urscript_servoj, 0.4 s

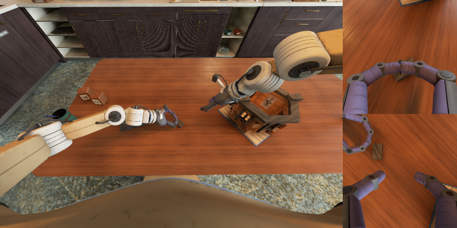R joints 116 38 -121 121 -44 -8 -146, 426 -164 182, 34 33 -88, 71 -71 1, 48, tips 0 -32 146, 0 32 146. L joints 47 25 -73 92 -27 -16 138, 433 -28 62, 34 -76 -56, -93 -36 -7, 0, tips 0 7 130, 0 -6 130. Torso joints 486. Base. Head 0 55. Camera 95 -1 584, 57 0 -82, 0 -100 0
servoj([2.0208, 0.6601, -2.1148, 2.1045, -0.7641, -0.1383, -2.5470]) # right
rq_move(158) # right
set_thumb([0.000, -0.032, 0.146]) # right
set_index([0.000, 0.032, 0.146]) # right
servoj([0.8209, 0.4358, -1.2769, 1.6044, -0.4638, -0.2836, 2.4099]) # left
rq_move(255) # left
set_thumb([0.000, 0.007, 0.130]) # left
set_index([0.000, -0.006, 0.130]) # left
set_torso([0.486])
set_base([0.000, 0.000, 0.0000])
set_head([-0.0001, 0.9611])

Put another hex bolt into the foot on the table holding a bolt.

servoj([2.0208, 0.6590, -2.1149, 2.1037, -0.7646, -0.1382, -2.5462]) # right
set_thumb([0.000, -0.033, 0.146]) # right
servoj([0.7385, 0.3822, -1.2693, 1.5071, -0.3582, -0.2164, 2.3690]) # left
set_thumb([0.000, 0.003, 0.127]) # left
set_index([0.000, 0.001, 0.126]) # left
set_base([0.000, 0.000, 0.0002])
set_head([0.0015, 0.9611])
